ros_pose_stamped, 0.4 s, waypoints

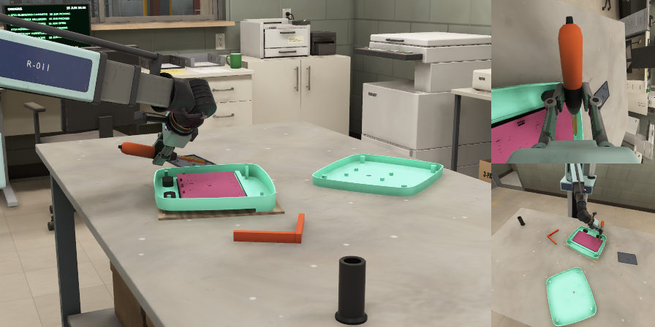R 550 382 98, -18 74 -65, 20 68 71, 29. Base. Camera 56 -1239 473, 40 89 -23, 91 -41 -1
pose: {position: {x: 0.5496, y: 0.3817, z: 0.0982}, orientation: {x: -0.056, y: -0.907, z: -0.398, w: 0.125}}
gripper: {position: 0.0293}
base: {forward: 0.0000, left: 0.0000, turn_left: 0.000}

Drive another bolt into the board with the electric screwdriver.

pose: {position: {x: 0.5823, y: 0.3326, z: 0.1296}, orientation: {x: -0.274, y: -0.809, z: -0.485, w: 0.185}}
gripper: {position: 0.0000}
base: {forward: 0.0000, left: -0.0001, turn_left: 0.000}
